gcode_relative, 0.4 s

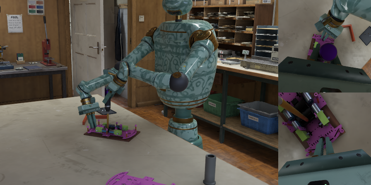R 558 -59 31, -9 36 -93, 97 25 0, 10. L 504 5 183, 35 -44 -83, -77 -64 1, 31. Base. Camera 1201 1593 626, -48 -85 -23, -87 49 1

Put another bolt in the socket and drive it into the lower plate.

T1 G91 G1 X0.0 Y0.0 Z0.0 A0.0 B0.0 C0.0 S9.9
T2 G91 G1 X-0.7 Y-1.6 Z0.9 A0.0 B0.0 C0.0 S21.7
